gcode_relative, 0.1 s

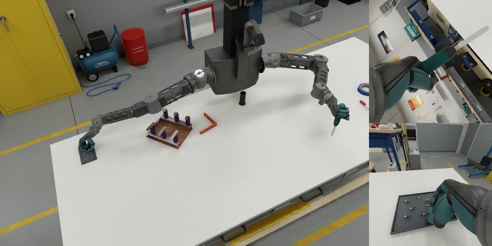R 119 -1034 0, 47 -14 -87, -36 -93 -4, 3, tips 17 34 106, 18 60 108, 7 44 74, -10 40 66. L 604 417 232, 70 71 -6, -71 71 4, 0, tips 36 -62 103, 20 -35 71, 5 -34 71, -9 -31 66. Base. Camera 1385 -666 1340, -68 15 -71, 29 95 -8

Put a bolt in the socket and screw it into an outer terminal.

T1 G91 G1 X0.0 Y0.0 Z0.0 A0.0 B0.0 C0.0 S0.0
T1 M100 (thumb) 0.0 4.0 0.0
T1 M100 (index) 0.0 -4.0 0.0
